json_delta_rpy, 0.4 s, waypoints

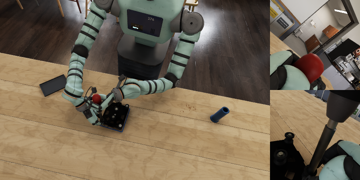R 604 -45 804, -26 35 -90, 79 61 0, 5, tips 13 27 105, 13 52 106, 5 38 53. L 610 -88 1002, 21 -97 12, -98 -20 9, 0, tips 12 -42 99, 17 -31 100, 4 -31 99. Base. Camera 846 158 1554, -53 -12 -84, -32 94 7

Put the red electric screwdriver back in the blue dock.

{"right": {"position": {"x": 4.6, "y": -4.6, "z": 7.7}, "rotation": {"roll": 0.0, "pitch": 0.1, "yaw": 0.0}, "grip": 0.15, "thumb": {"thumb_x": 0.1, "thumb_y": -5.6, "thumb_z": 0.0}, "index": {"index_x": 0.0, "index_y": 5.4, "index_z": -0.1}, "middle": {"middle_x": 0.0, "middle_y": -0.5, "middle_z": 1.0}}, "left": {"position": {"x": 0.7, "y": 0.3, "z": 10.8}, "rotation": {"roll": -0.6, "pitch": 0.0, "yaw": 0.0}, "thumb": {"thumb_x": 12.0, "thumb_y": -18.9, "thumb_z": -11.0}, "index": {"index_x": -2.0, "index_y": 20.1, "index_z": -16.0}, "middle": {"middle_x": -0.1, "middle_y": 0.5, "middle_z": -0.9}}, "base": {"forward": 0.0, "left": -0.1, "turn_left": 0.0}}
